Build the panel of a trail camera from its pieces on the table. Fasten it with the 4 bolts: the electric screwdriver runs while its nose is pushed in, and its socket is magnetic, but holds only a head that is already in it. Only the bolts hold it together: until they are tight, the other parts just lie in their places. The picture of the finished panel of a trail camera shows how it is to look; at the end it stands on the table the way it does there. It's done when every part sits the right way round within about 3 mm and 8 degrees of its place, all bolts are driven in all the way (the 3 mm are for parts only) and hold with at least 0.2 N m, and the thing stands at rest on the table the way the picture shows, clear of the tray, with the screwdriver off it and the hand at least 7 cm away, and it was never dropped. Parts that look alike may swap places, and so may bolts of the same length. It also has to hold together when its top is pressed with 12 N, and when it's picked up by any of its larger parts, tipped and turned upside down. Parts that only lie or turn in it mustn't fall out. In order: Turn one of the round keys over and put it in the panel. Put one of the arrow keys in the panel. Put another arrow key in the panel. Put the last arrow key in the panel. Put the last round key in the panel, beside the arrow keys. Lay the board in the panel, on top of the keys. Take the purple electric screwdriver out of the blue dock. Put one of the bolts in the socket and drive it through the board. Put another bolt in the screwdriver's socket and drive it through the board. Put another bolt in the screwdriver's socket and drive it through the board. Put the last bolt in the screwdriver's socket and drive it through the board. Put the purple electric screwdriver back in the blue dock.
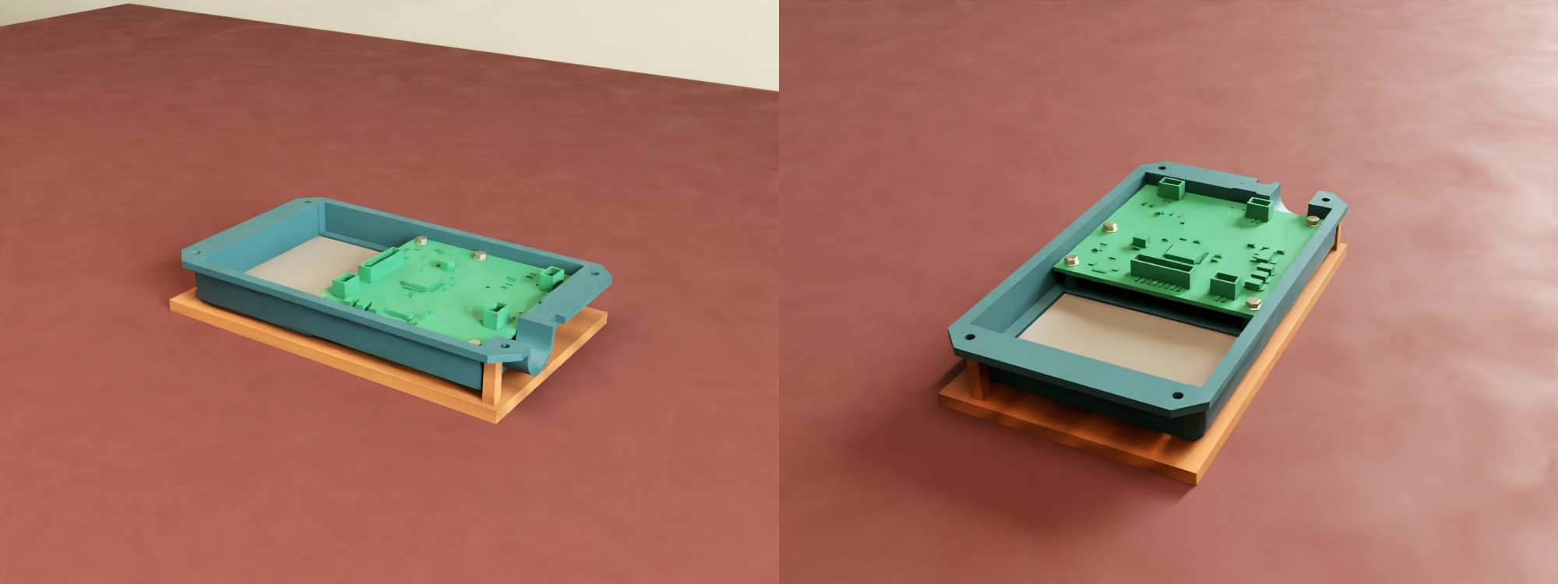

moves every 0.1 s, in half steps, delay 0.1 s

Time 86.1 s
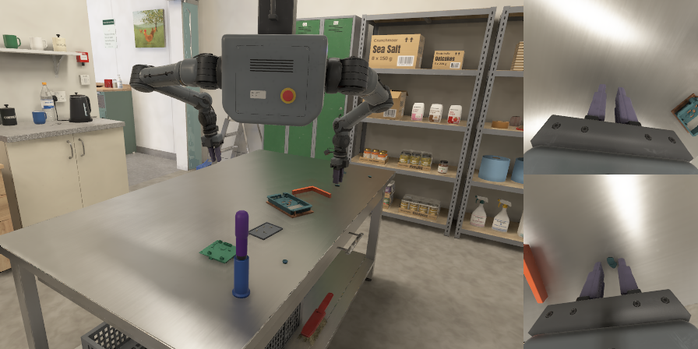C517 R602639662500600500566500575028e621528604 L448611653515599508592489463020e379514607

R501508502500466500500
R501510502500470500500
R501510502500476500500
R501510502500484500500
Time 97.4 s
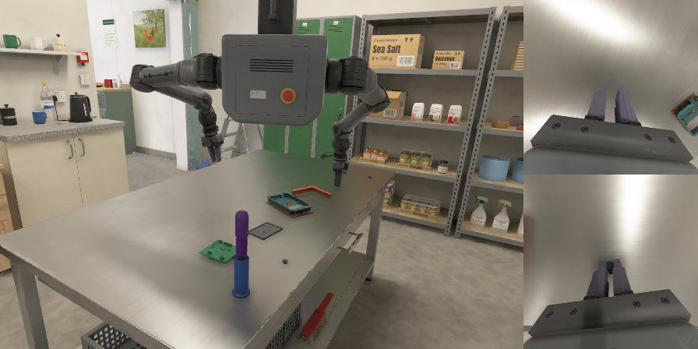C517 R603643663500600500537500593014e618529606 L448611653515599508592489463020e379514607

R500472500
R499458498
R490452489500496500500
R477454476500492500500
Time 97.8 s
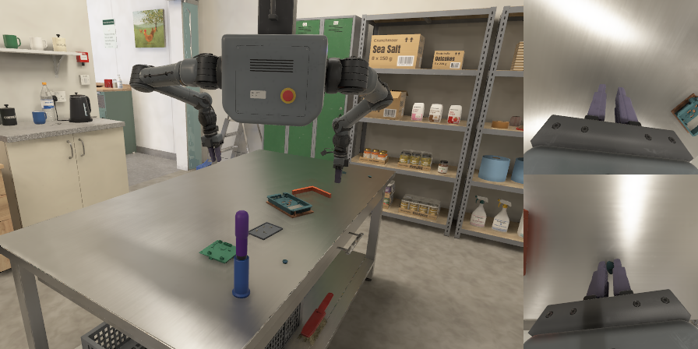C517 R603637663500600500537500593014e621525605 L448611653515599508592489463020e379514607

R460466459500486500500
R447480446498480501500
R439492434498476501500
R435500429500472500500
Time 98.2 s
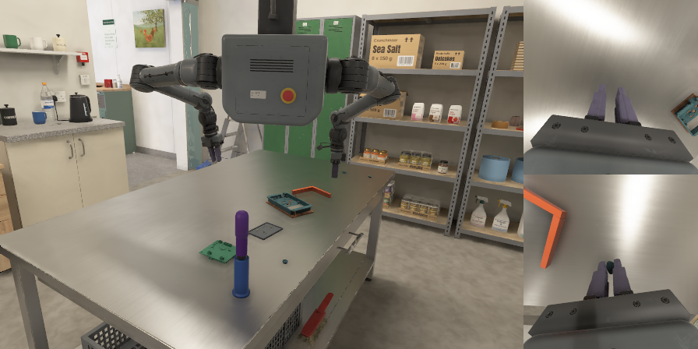C517 R595629654500600500527500596014e627519602 L448611653515599508592488463020e379514607

R433502426500472500500
R430502425498472501500
R428502426498474501500
R428502426500474500500
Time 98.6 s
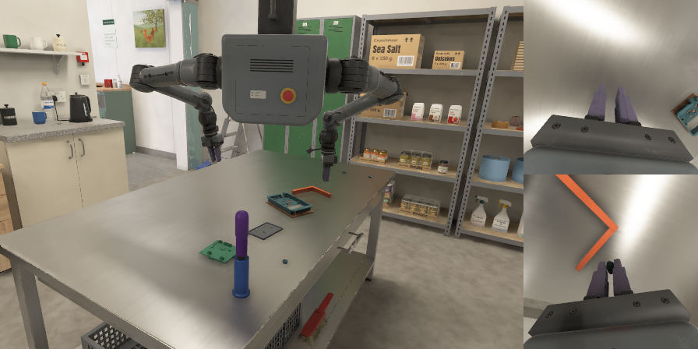C517 R580629638500600500505500600014e628520601 L448611653515599508592489463020e379514607

R428502426500472500500
R430500425498472501500
R431500427498472501500e465510524
R429500428500472500500
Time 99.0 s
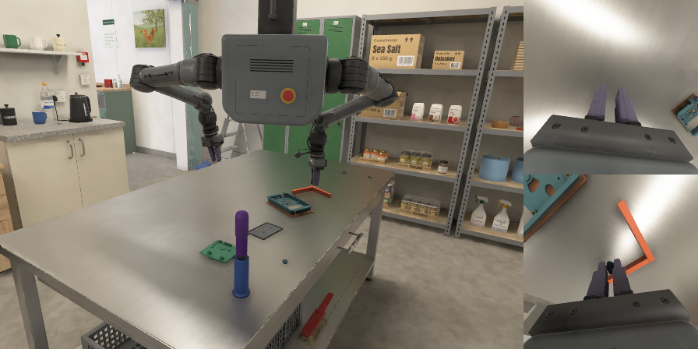C517 R564630622500600500484500599014e624522604 L448611653515599508592489463020e379514607

R428500426500474500500
R430502425498474501500
R434504428498474501500
R435506431500476500500
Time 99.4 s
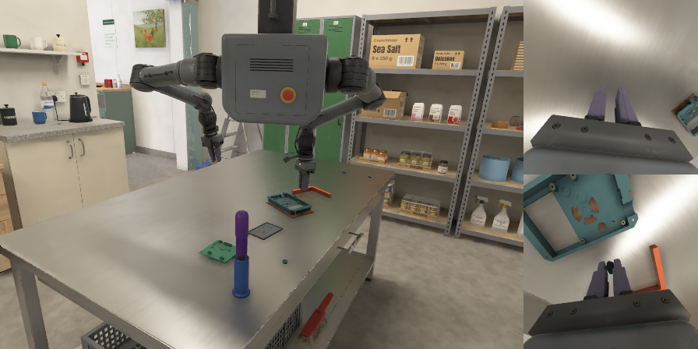C517 R548630606500600500464500593014e613527610 L448611653515599508592489463020e379514608

R443510439500480500500
R456516450500484500500
R470516466500490500500
R481514480
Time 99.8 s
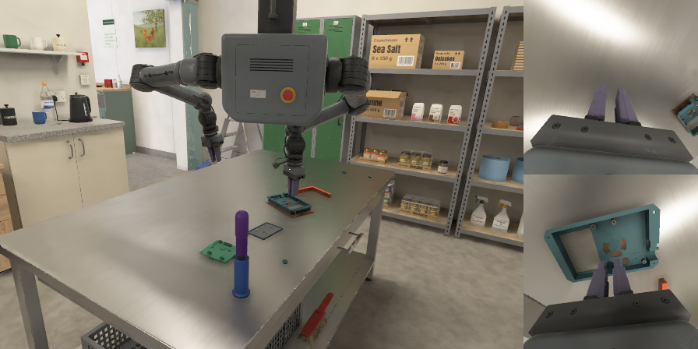C517 R536632592500600500450500586014e599534614 L447611653515599508592489463020e379514608

R489510492
R496506497
hold
hold
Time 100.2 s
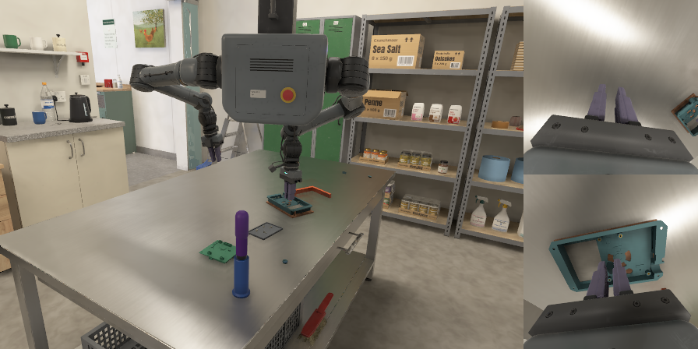C517 R533634589500600500448500586014e595536614 L448611653515599508592489463020e379514608

hold
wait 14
R498502501
R497506499501498502500
R496510497
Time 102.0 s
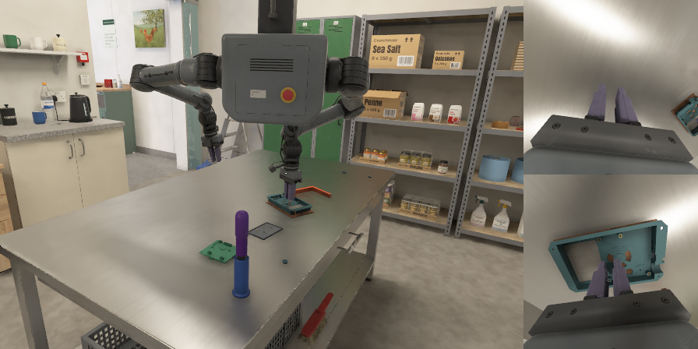C517 R533635590500600500448500585014e595536614 L448611653515599508592489463020e379514607

R497510499
R498508501
R500508500
R500510500
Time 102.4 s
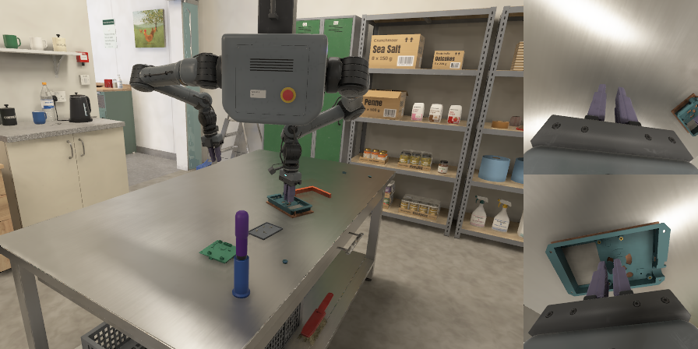C517 R532637589499600500447499585014e595538614 L448611653515599508592489463020e379514607

R500510500
R500508500
R500508500
R500506500
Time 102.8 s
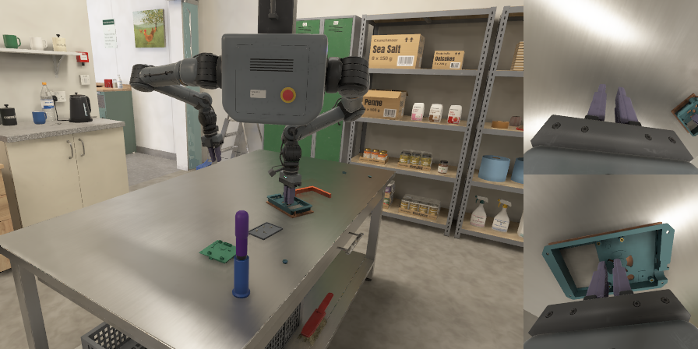C517 R532639589499600500448499585014e595539613 L448611653515599508592489463020e379514607

R500504500
hold
R500502500
R500504500
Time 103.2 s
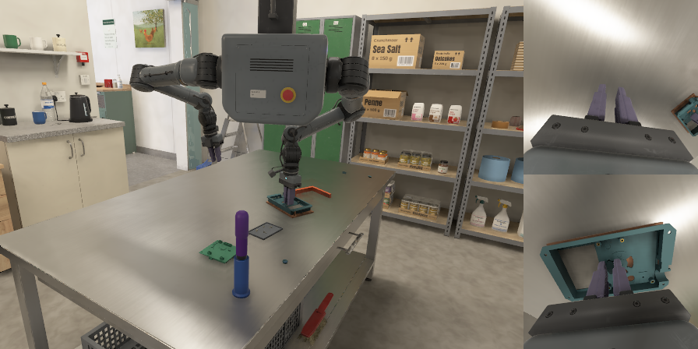C517 R532640589499600500448499585014e595540613 L448611653515599508592489463020e379514607

hold
R500502500
R500504500
hold
R500504500
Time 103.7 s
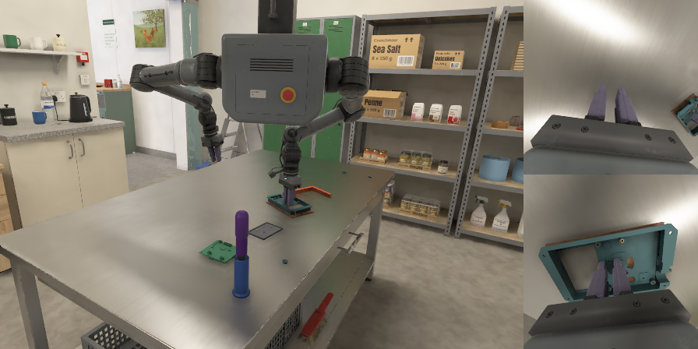C517 R532640589499600500448499585014e595540613 L448611653515599508592489463020e379514607

R500500500
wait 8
R500500500500500500504
hold
hold
R500498500
R500490500
R500480500
R501470502
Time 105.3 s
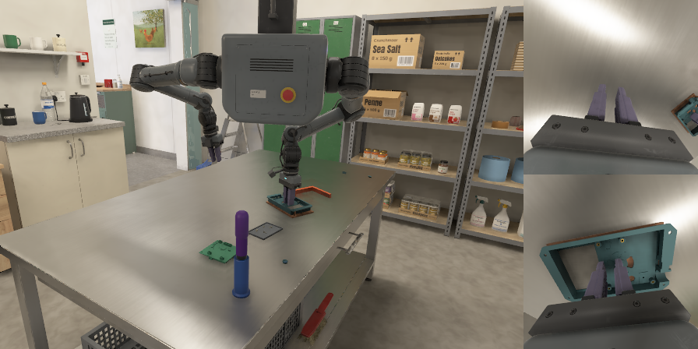C517 R532640589499600500448499585018e595539613 L448611653515599508592489463020e379514607

R501460502
R500460500
R500470500
R500482500
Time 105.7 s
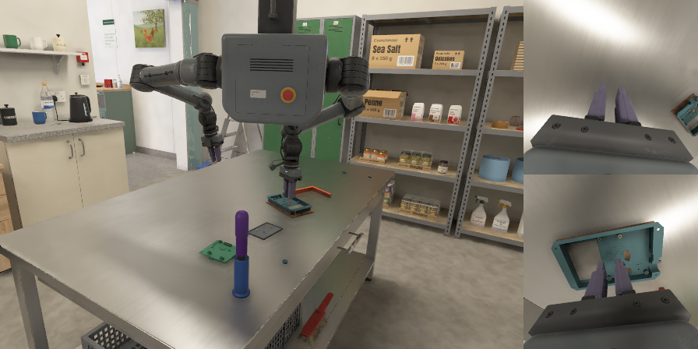C517 R532632589499600500448499585018e595535615 L448611653515599508592489463020e379514607

R500492500
hold
hold
hold
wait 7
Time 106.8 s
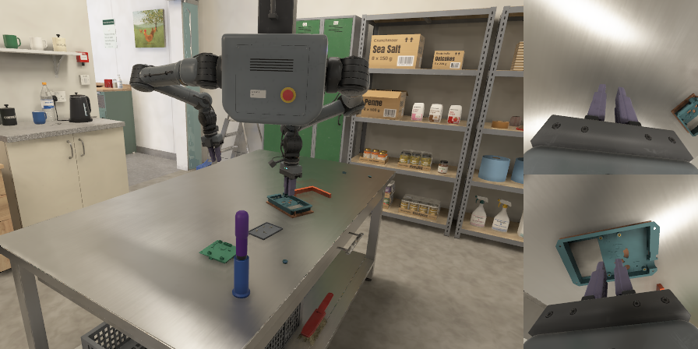C517 R532629589499600500448499585018e595533615 L448611653515599508592489463020e379514607

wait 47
B499497506
B498493518
B497488530
B496483541
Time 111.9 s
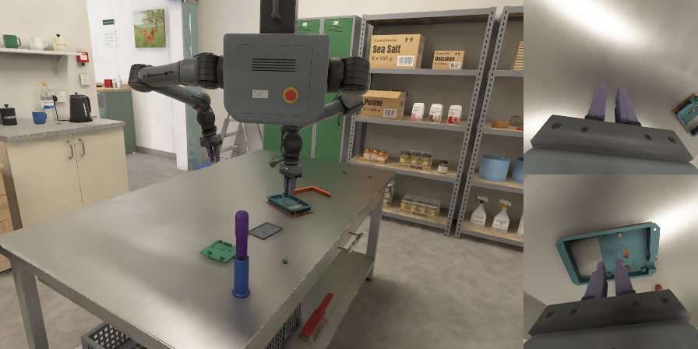C517 R532629589499600500444499583018e594533617 L445611650515599508593489466020e379514604

B495478551
B495475560
B495472567
B494470572
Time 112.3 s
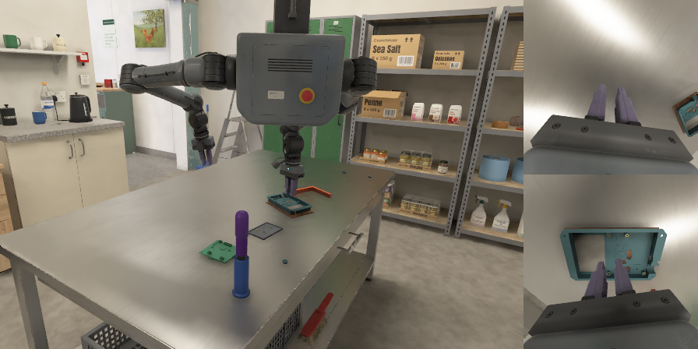C517 R534629588499600500431499573018e590533625 L438611633513599511598489482020e379514579

B494469574
B494469574
B494470573
B494471570
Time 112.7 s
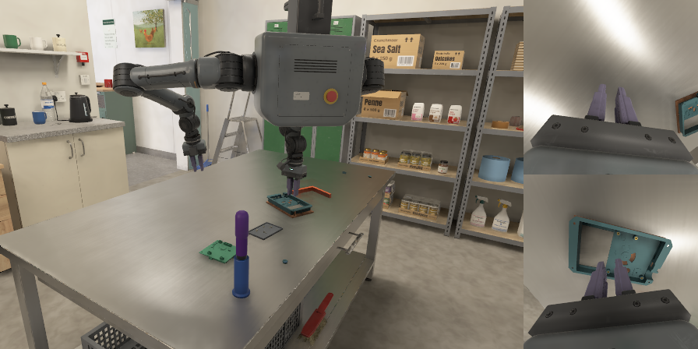C517 R535629588499600500418499558018e583533636 L432611612511599513599489502020e387514544

B495473564
B496476557
B496481547
B496485537
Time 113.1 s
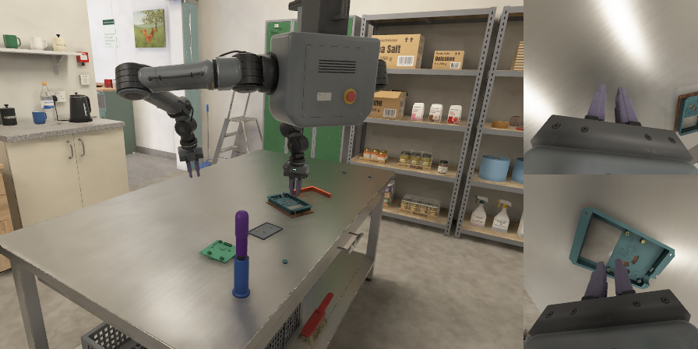C517 R537629588499600500408499538018e573533645 L432611589508599515596488524020e401514515

B497489526
B499494514
hold
hold
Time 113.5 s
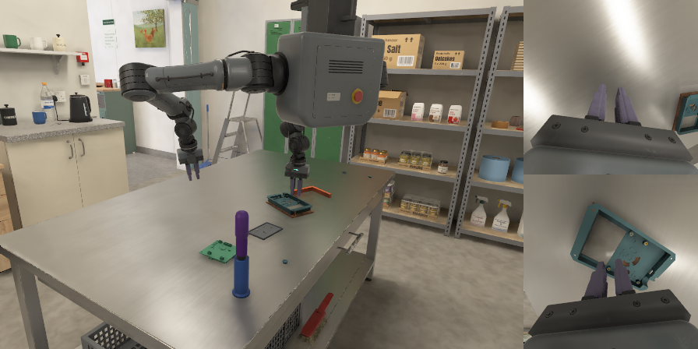C517 R538629588499600500405499532018e569533648 L432612582507599516595488530020e408514504

hold
hold
hold
hold
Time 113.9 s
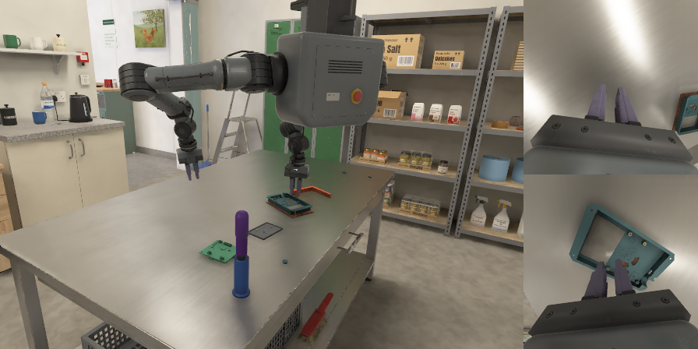C517 R538629588499600500405499532018e569533648 L432611582507599516595489530020e408514504

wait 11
R501500502500500500510
R508500507500504500500
R516500514500510500500
R529500528500516500500
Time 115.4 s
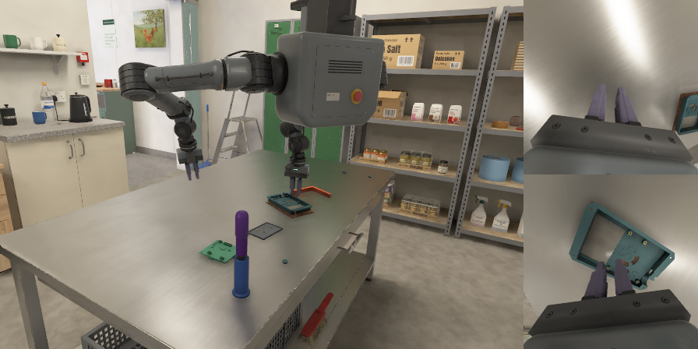C517 R538629588499600500406499533018e570533648 L432611582507599516595489530020e408514504

R542500540500522500500
R553500550500530500500
R561500557500536500500
R565502560500536500500
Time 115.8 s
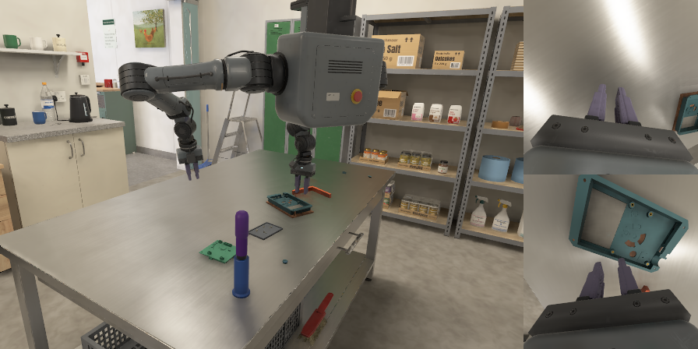C517 R545629595499600500411499546028e584531653 L432611582507599516595489530020e408514504

R565502562500536500500
R565500562499536498500
R565500562499536498500
R565500560500536500500
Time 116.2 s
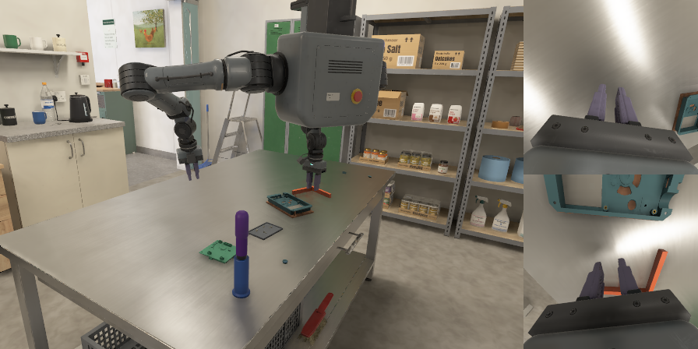C517 R562629610500600500430500571028e609527656 L432611582507599516595488530020e408514504

R566500559500536500500
R565500560500536500500e598470473
R563500561500536500500
R564498562500538500500
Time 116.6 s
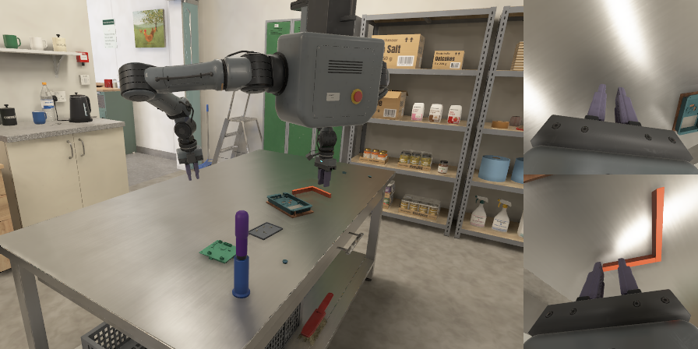C517 R577629623500600500453500588028e633520651 L432611582507599516595488530020e408514504

R565500562500538500500
R565502562502536499500
R565500560502536499500
R563500561500536500500
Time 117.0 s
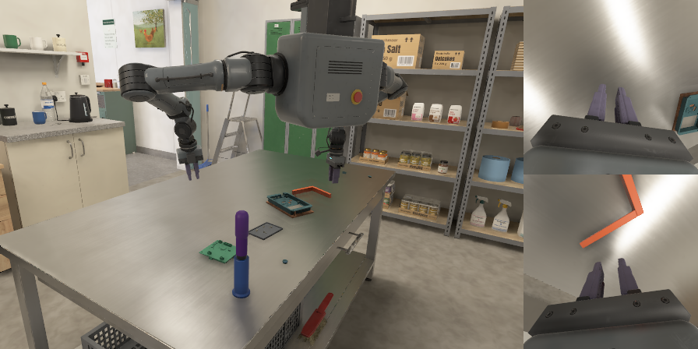C517 R592629637500600500480500598028e651516642 L432611582507599516595488530020e408514504

R565500562500536500500e538482468
R565500562500536500500
R564500562500536500500
R565502560499536498500
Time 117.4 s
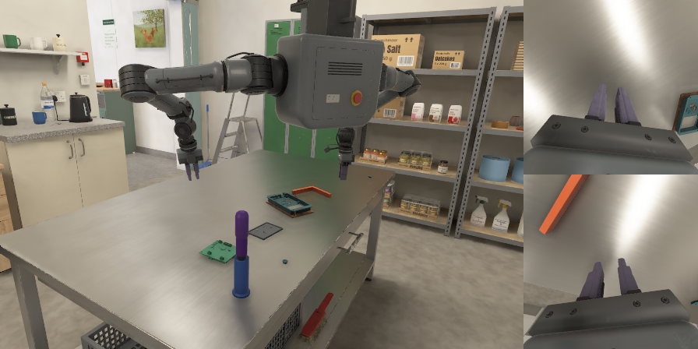C517 R606629650499600500508500600028e661513634 L432612582507599516595489530020e408515503

R565502562499536498500
R565500562502536499500
R565500562502536499500
R565500562500538500500e502494499
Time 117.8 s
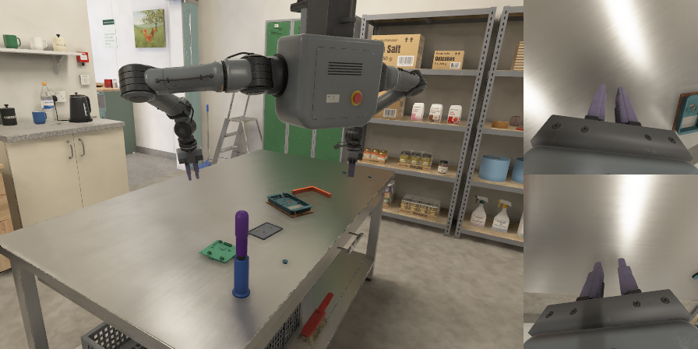C517 R621629663500600500535500594028e665512629 L432611583507599516595489530020e408514503

R564498562500536500500
R564498562502536499500
R566502559502536499500
R566502559500536500500
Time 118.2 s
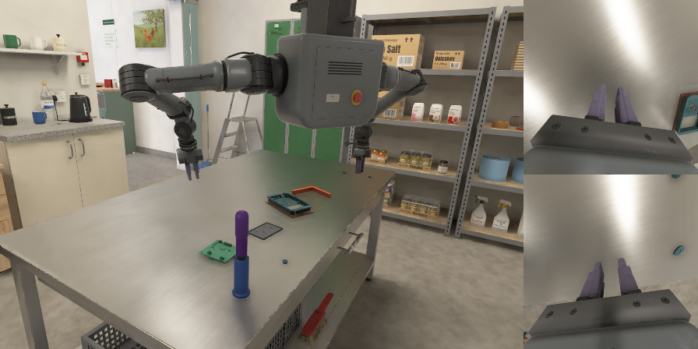C517 R635629677500600500561500580028e665511630 L432611583507599516595489530020e408514504

R564500562500536500500
R562502563501536497500
R560504560501532497500
R551510551500526500500
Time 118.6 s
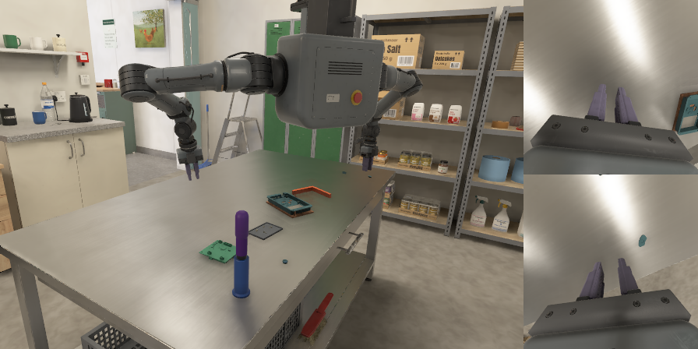C517 R649630690500600500580500559028e660513634 L432611582507599516595489530020e408514504

R542512542500520500500
R529512528502512499500
R517510516
R508506507
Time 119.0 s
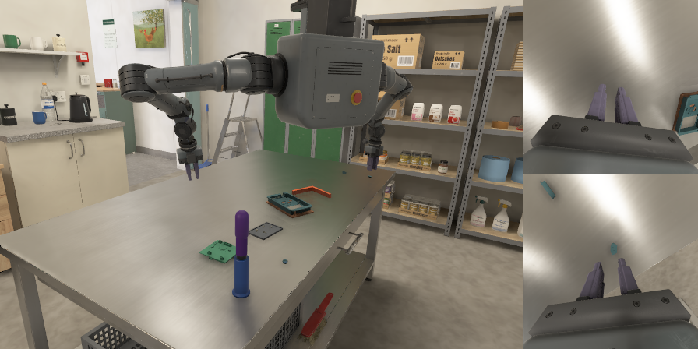C517 R659632699500600500589500546028e653517640 L432611583507599516595489530020e408514504

R504502503
hold
hold
hold
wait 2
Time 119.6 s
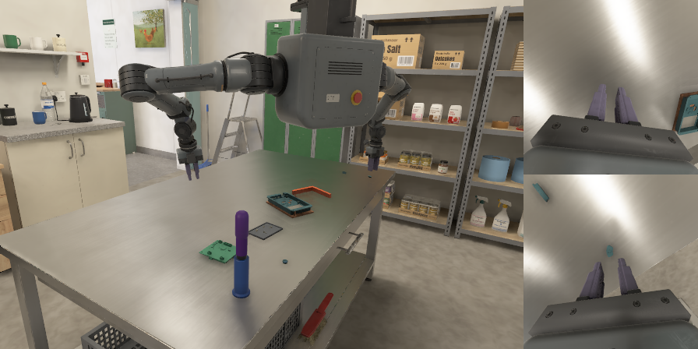C517 R660633700501600500589499546028e652518640 L432611582507599516595489530020e408514504

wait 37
R499508503500504500500
R498516505500508500500
R494524510500512500500
R494532514500516500500
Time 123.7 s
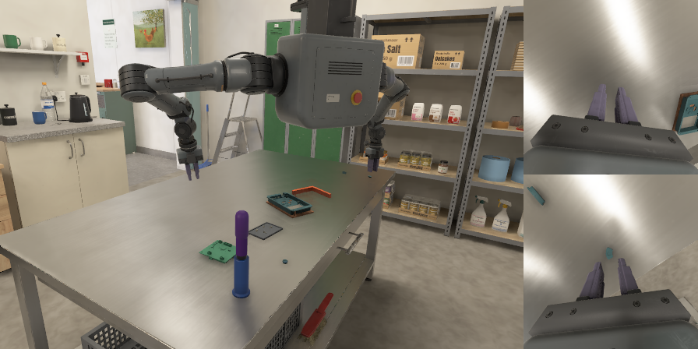C517 R659635701501600500591499542028e651520641 L432611582507599516595489530020e408514504

R494534514500516500500
R494532510500512500500
R496522506500508500500
R499512503
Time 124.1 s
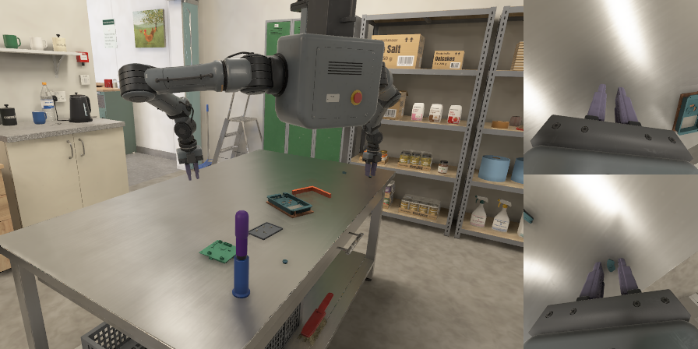C517 R658642704501600500595500532028e644527644 L432611582507599516595489530020e408514504

hold
hold
R500500500
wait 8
R500502500
hold
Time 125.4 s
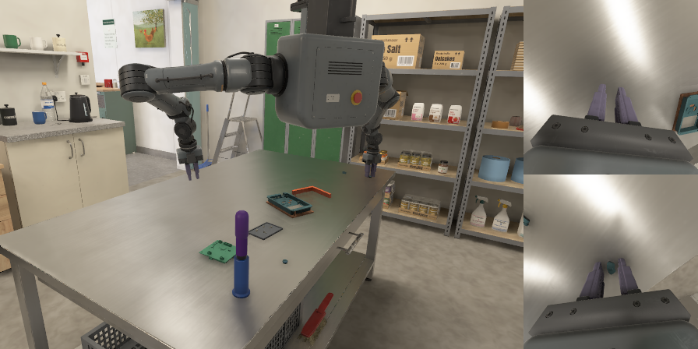C517 R658643704501600500595499532028e643528645 L432611582507599516595489530020e408514504

R500504500
hold
R500504500
hold
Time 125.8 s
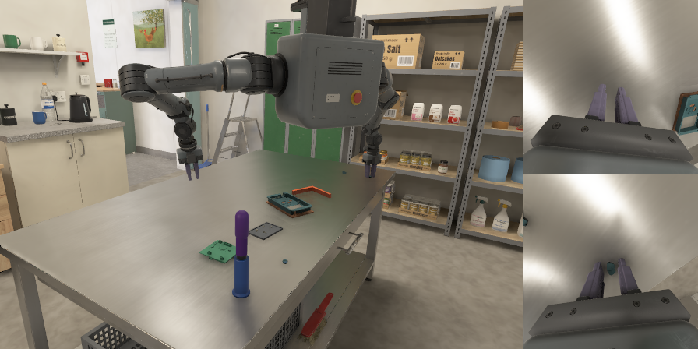C517 R658644704500600500595500532028e642529645 L432611582507599516595489530020e408514504

R500502500
R500502500
R502504499
hold
R500500500
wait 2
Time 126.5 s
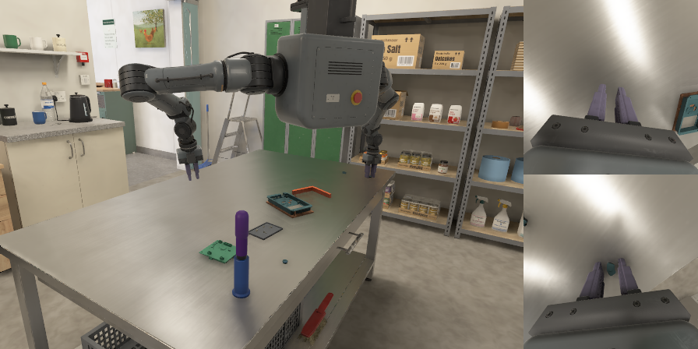C517 R658644704500600500595500532028e642529645 L432611582507599516595489530020e408514504

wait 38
R502498499
R502494499500500500497
R500492500
hold
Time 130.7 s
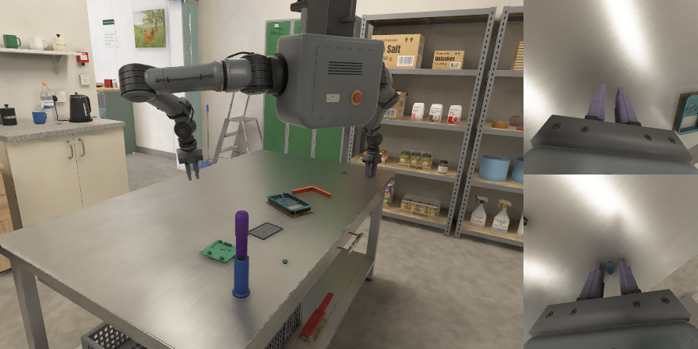C517 R658643704501600500595499532028e642528645 L432611582507599516595489530020e408514504

R498500501500500500497
R500500500500500500497
R500500500500500500497
R500500500500500500497
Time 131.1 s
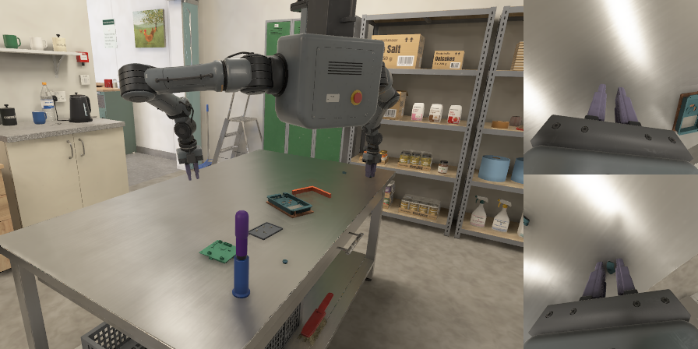C517 R658643704501600500595499532022e643528645 L432611582507599516595489530020e408514504

R500500500500500500497
R500500500500500500497
R500500500500500500497
R500500500500500500497
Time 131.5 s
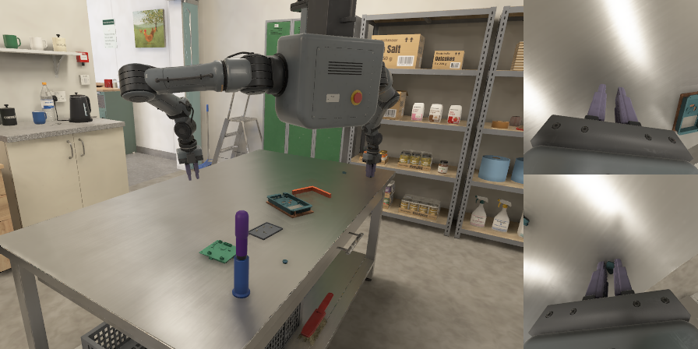C517 R658643704501600500595499532015e643528645 L432611582507599516595489530020e408514504

R500500500500500500497
hold
R500500500500500500497
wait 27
R500492500
R500482500
R500468500
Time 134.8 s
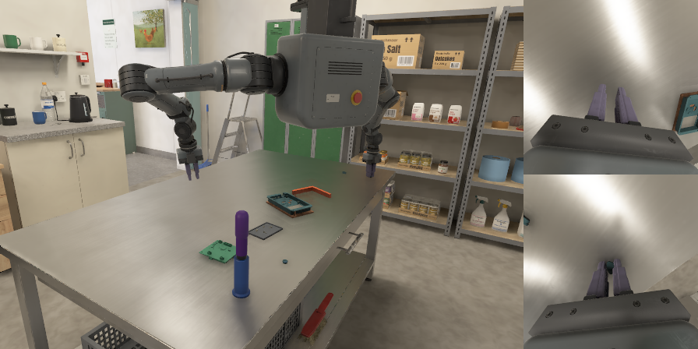C517 R658643704501600500595499532014e643527644 L432611582507599516595489530020e408514504

R496458497
R486454489500504500500
R473456477500510500500
R457468461498514501500
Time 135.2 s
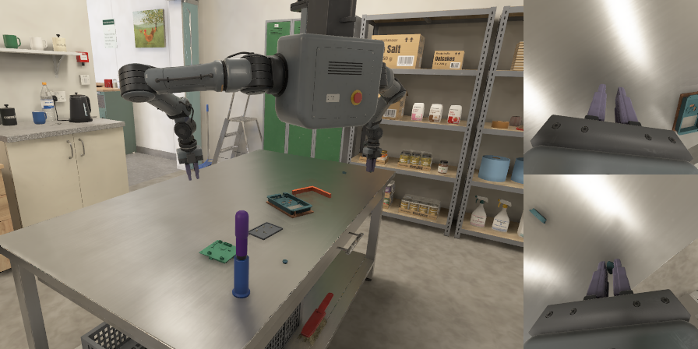C517 R657634703501600500595499530014e649520642 L432611583507599516595488530020e408514504

R440484449498518501500
R429494441500520500500
R423498437500522500500
R420502436498524501500
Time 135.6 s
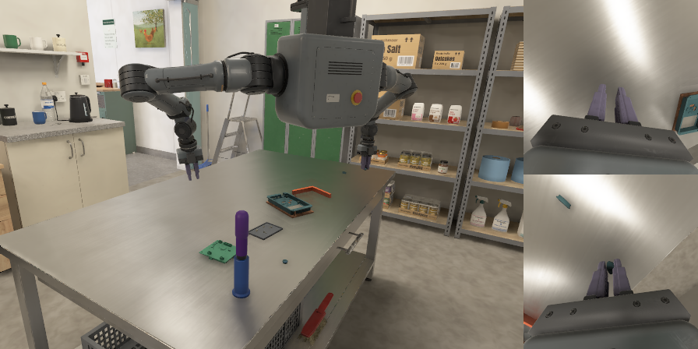C517 R644629692501600500598499518014e659515635 L432611582507599516595489530020e408514504

R419502435498524501500
R421502434500524500500
R422502436501524502500
R422502436498524501500e495498507
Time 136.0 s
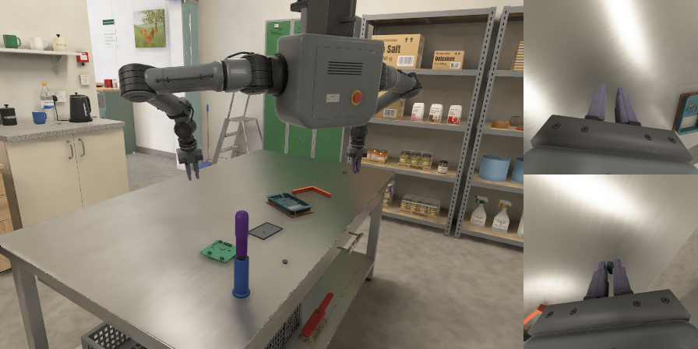C517 R626629677501600500600499499014e662515633 L432611582507599516595489530020e408514504

R422500436498524501500
R420500436500522500500
R424502435500524500500
R422500436500524500500
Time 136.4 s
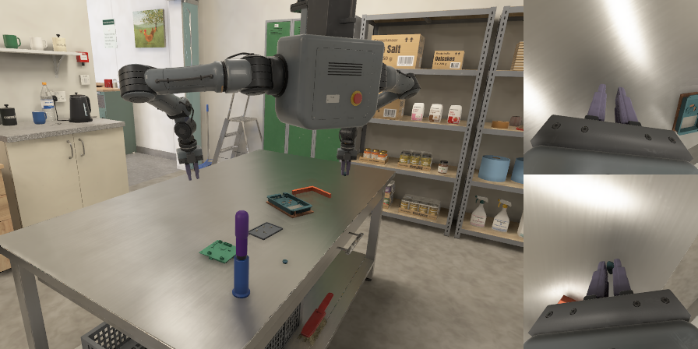C517 R609630663501600500598499481014e659516635 L432611583507599516595489530020e408515503

R421498434498524501500
R423500433498524501500
R423500433500524500500e450516533
R421500434500524500500
